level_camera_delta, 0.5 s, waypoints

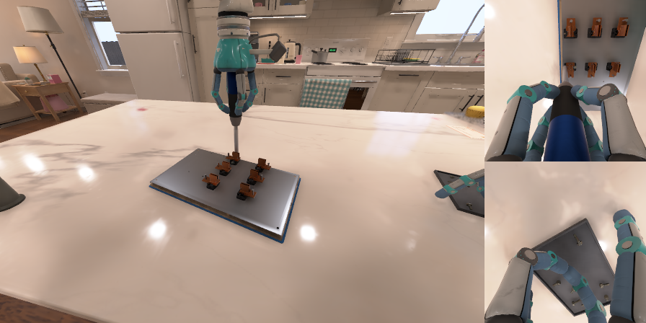R 487 243 218, -1 100 0, 29 0 96, 0, tips 0 -5 110, 76 0 122, 0 6 110, -76 0 122. L -15 105 377, 0 100 -1, 32 -1 -95, 23, tips 0 19 122, 18 0 122, 0 -18 121, -19 0 122. Base. Camera 262, 0 56 83, 100 0 0

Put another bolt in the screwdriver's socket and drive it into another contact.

R474465500498515507500t500504497i500500500m500493495r500500500 L499504500500500500485t500473482i461499467m498538469r540499460 B500500500
